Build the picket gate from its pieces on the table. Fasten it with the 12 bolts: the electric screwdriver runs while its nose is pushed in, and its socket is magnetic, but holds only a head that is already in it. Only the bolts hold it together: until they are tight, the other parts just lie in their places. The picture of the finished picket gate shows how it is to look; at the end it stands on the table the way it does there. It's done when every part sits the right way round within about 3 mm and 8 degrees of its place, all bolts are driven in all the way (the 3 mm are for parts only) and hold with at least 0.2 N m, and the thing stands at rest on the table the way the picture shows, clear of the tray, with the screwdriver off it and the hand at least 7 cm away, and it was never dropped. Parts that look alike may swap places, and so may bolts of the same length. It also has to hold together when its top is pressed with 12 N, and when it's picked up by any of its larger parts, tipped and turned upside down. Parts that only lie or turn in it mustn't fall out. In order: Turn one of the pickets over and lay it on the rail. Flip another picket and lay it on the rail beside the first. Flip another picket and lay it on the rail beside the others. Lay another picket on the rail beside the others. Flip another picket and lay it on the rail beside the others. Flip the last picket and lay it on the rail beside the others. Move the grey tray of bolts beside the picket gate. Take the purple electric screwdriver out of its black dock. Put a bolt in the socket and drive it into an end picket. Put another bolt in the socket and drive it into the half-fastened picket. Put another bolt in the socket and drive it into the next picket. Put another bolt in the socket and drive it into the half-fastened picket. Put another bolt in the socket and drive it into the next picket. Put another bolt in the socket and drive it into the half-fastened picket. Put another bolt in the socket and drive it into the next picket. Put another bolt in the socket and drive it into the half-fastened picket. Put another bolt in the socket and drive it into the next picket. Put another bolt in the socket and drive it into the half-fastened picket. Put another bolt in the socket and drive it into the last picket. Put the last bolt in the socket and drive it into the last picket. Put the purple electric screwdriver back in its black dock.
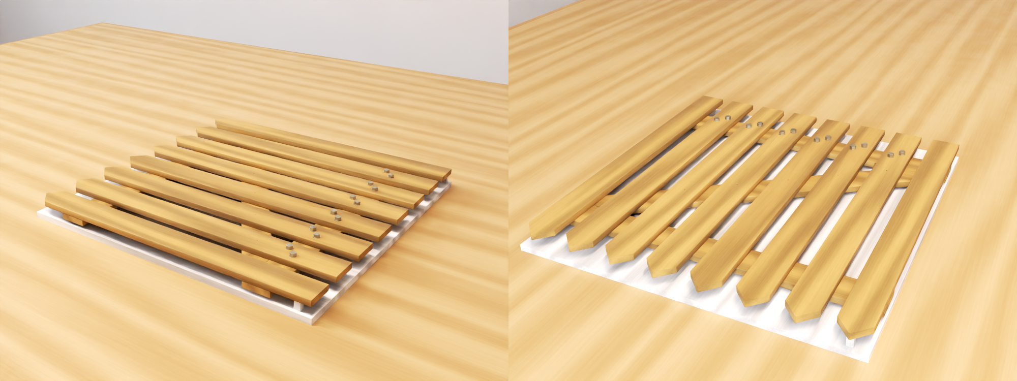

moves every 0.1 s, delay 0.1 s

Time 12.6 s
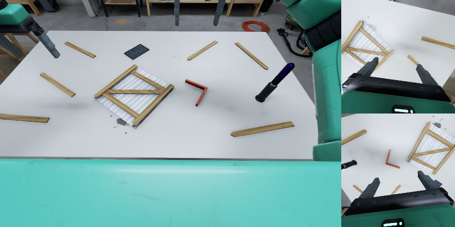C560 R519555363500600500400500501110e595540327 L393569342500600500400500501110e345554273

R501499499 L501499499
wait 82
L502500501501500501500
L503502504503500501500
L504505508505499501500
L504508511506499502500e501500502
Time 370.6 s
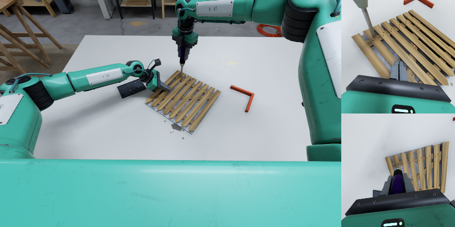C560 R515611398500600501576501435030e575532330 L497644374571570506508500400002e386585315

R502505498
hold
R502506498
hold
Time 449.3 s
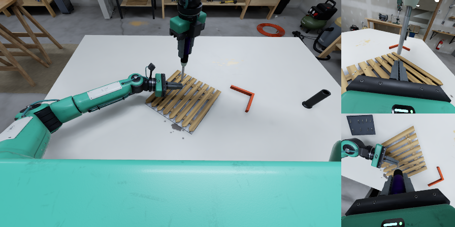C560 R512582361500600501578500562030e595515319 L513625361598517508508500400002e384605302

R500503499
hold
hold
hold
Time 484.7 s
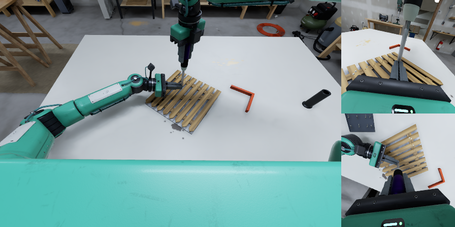C560 R513586361500600500577500563029e595516319 L513625361598517508509500400002e385610299

L500498499
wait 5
R500499499500501500500
R500499499500507500500
R500499499500515500500
R500499498500525500500
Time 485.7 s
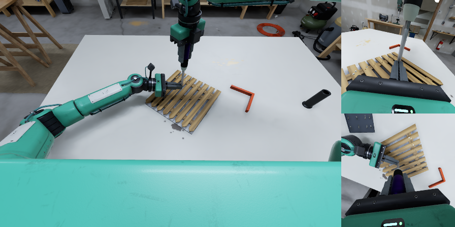C560 R513586361500600500580500560029e595516319 L513625361598517508509500400002e385610299

R500499498500534500500
R500499499500538500500e493490498
R500498500500539500500
R500497500500539500500
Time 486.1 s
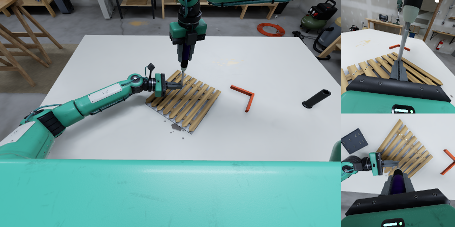C560 R513587361500600500598500520029e594513318 L513624361598516508509500400001e385610299

R500497499500538500500
R500498499500538499500
R499498499501537499500
R500498499501531500500
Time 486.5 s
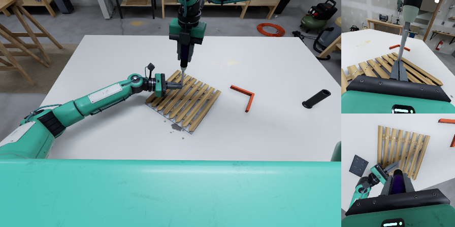C560 R512587361500600500594500465029e591509317 L513624361598516508509500400002e385610299

R500498499500523500500e494493498
R501499499500512500500
R500500499
hold
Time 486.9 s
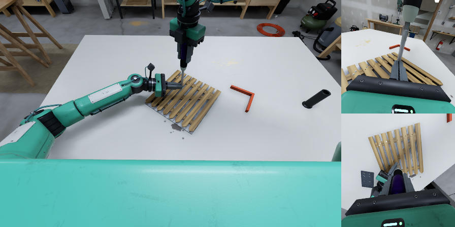C560 R512587361501600500576499435029e589505316 L513624361598516509509500400002e385610299

R501499499
hold
hold
hold
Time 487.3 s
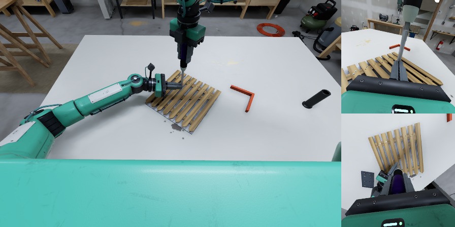C560 R512587361501600500576499435029e589505316 L513625361598517509509500400002e385610299

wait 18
L500499499500500500514
L500499499500500500513
hold
hold
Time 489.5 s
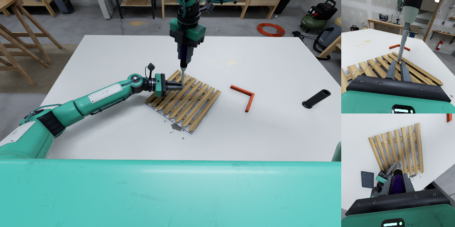C560 R512587361501600500576499435029e589505316 L513625361598517508509500400015e385610300

L499499498
L497499498
L492498499
R500498500 L485497499500501501500
R501500504 L479497499501501505494
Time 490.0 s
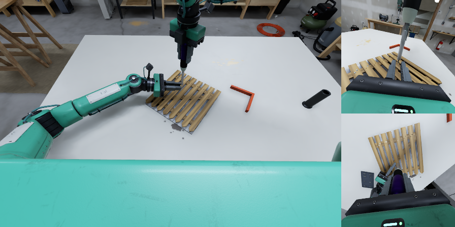C560 R512587361501600500576499435029e589505316 L510624361598517508509500400015e384610299

R504504512 L474500500501500510500
R506508522 L473504502501501517500
R508512534 L472508505502502524500e483444520
R510515542 L472510506502502530500
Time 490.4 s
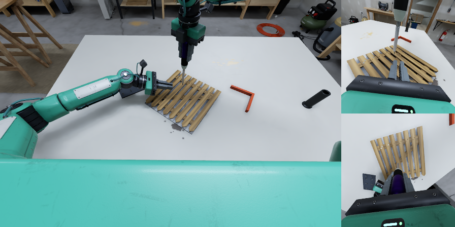C560 R514590368501600500576499435029e589508318 L500625362594534507507503400007e376600299

R511517545 L471512507502502533500
R510518540 L469511507502504534500
R507517532 L467511507502506534500
R505513522 L464510509504508533500
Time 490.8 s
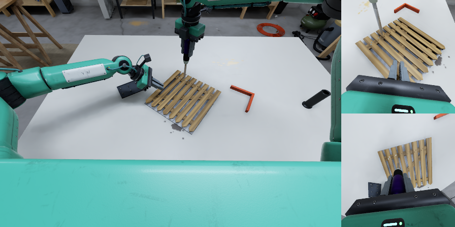C560 R518598386501600499576499435029e584518323 L487631365569572506500507400007e374575308

R502508512 L463509510505511531500
R502504504 L460509510505514529500
R501500500 L458509510504518528500
L457510511503520526500
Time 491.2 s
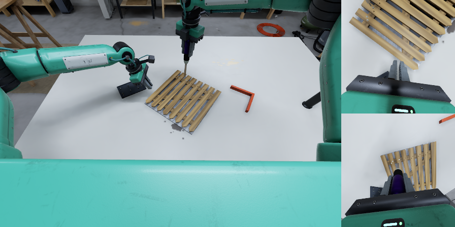C560 R519602391501600500576499435029e581523326 L470635369533594503480510403007e378562314

L459509510502522523500
L459509510502526518500
L460509511501529512500e502496501
Re497501501 L461509512500529507500
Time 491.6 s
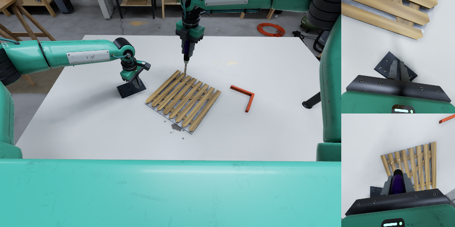C560 R518602391501600500576499435029e581523326 L452639374504600501446503416007e382557317

L466509510500527503500e494503496
L473509507500523501500
L483501507500516500500
L491501502500509500500
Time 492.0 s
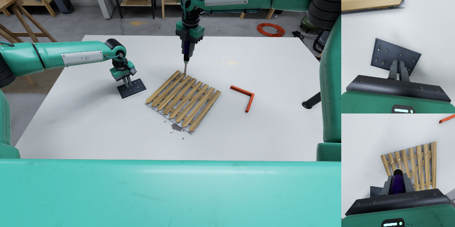C560 R519602391501600500576499435029e581523326 L439643379500600500420500440007e379557315

L497500500500504500500
L500499499
L501499499
hold
hold
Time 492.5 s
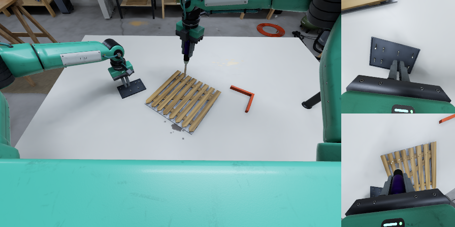C560 R519602391501600500576499435029e581523326 L437644380500600500417500445007e378558314

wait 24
R501500499 L501500498
R501503499 L504503496500501500500
R502507499 L506506494
R502510499 L508509493501502500500
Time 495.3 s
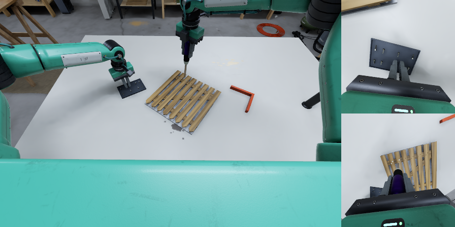C560 R519603391501600500576499435029e581523326 L438645379500600500416500445007e378558314

R502510499 L507511494
R501507499 L505510496
R500504499 L503507498
R500502499 L501504499
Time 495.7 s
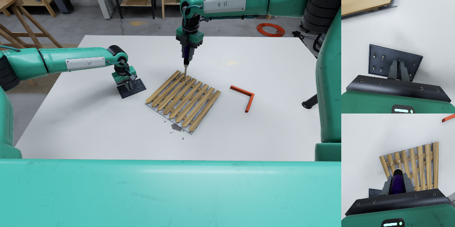C560 R519608391501600500576499435029e581525327 L441649377500600501415501447007e379560315

R501500499 L500502499
hold
hold
L501500499
